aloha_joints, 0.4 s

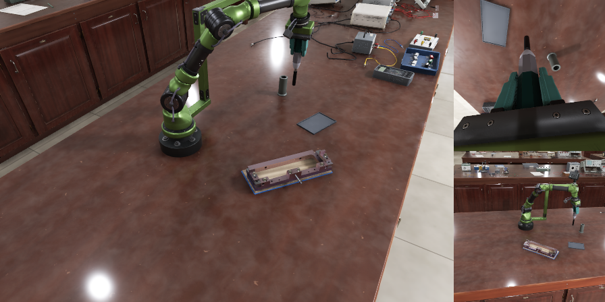R joints -24 29 42 65 -39 95 -64, 297 410 1062, -3 26 -96, -99 -11 0, 34. Camera 727 -774 1572, -42 65 -63, 85 53 -2
[-0.415, 0.514, 0.739, 1.141, -0.683, 1.654, -1.116, 0.36]

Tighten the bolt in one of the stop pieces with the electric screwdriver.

[-0.204, 0.489, 0.725, 1.196, -0.624, 1.659, -1.329, 0.00]
